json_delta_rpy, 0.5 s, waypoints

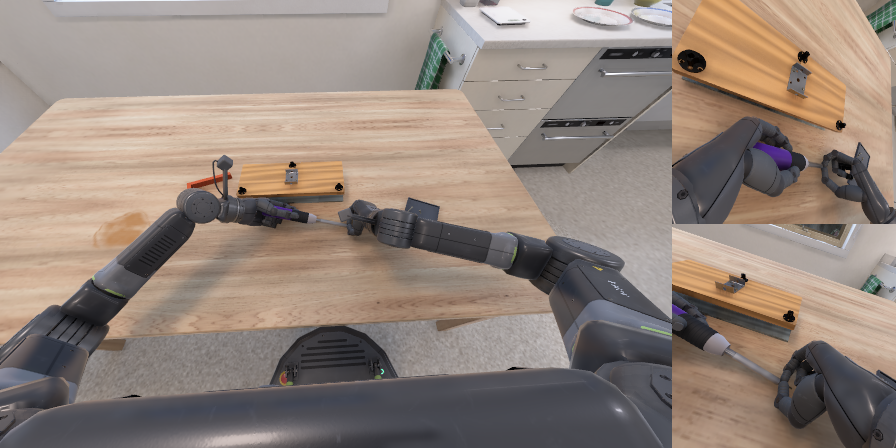R 446 -64 -3, 5 37 -93, 100 -9 1, 0, tips 18 39 106, 20 51 108, 7 44 66, -10 42 58, -22 41 53. L 458 88 48, -20 -94 -29, -71 -7 70, 22, tips 20 -28 124, 24 -65 125, 5 -64 124, -10 -43 56, -22 -42 51. Base. Head -3 53. Camera 108 -4 555, 53 -4 -85, -6 -100 1

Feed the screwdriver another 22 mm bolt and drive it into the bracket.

{"right": {"position": {"x": -0.1, "y": 0.1, "z": 0.6}, "rotation": {"roll": 0.3, "pitch": 0.3, "yaw": 0.3}, "thumb": {"thumb_x": 0.1, "thumb_y": 2.3, "thumb_z": -1.4}, "index": {"index_x": 0.4, "index_y": -3.2, "index_z": -2.0}, "middle": {"middle_x": 0.0, "middle_y": 0.0, "middle_z": -0.1}, "ring": {"ring_x": -0.2, "ring_y": 0.2, "ring_z": 0.5}, "little": {"little_x": 0.3, "little_y": 0.1, "little_z": 0.0}}, "left": {"position": {"x": 0.7, "y": -1.0, "z": 0.3}, "rotation": {"roll": 3.9, "pitch": 20.7, "yaw": 7.6}, "grip": 0.08, "thumb": {"thumb_x": -0.8, "thumb_y": -23.1, "thumb_z": -8.0}, "index": {"index_x": -2.4, "index_y": 13.0, "index_z": -4.0}, "middle": {"middle_x": 0.6, "middle_y": 10.8, "middle_z": -4.0}, "ring": {"ring_x": 0.2, "ring_y": 1.6, "ring_z": 0.4}, "little": {"little_x": 0.4, "little_y": 0.5, "little_z": 0.3}}, "base": {"forward": 0.1, "left": 0.3, "turn_left": 0.0}}
